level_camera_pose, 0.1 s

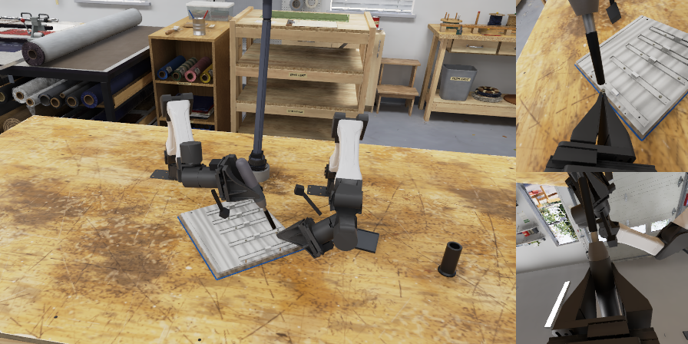R 9 575 917, 95 -15 -26, 25 -5 97, 31. L 76 701 904, -80 59 7, 30 31 90, 2. Camera 798, 1 49 87, 100 -2 0
R502644479595485474525495597031 L519675476420559507530531590002

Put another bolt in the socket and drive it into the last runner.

R502644479595485474525495597027 L519675476420559506530531590002
